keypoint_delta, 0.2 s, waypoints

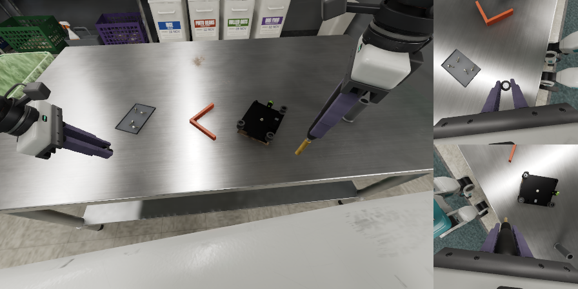R 225 264 230, 0 100 0, 51 0 86, 34. L -324 394 249, 35 92 19, 49 0 -87, 26. Camera 483, 0 83 56, 100 0 0

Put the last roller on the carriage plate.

R550499466499500513500500489 L555500549489500510520500467
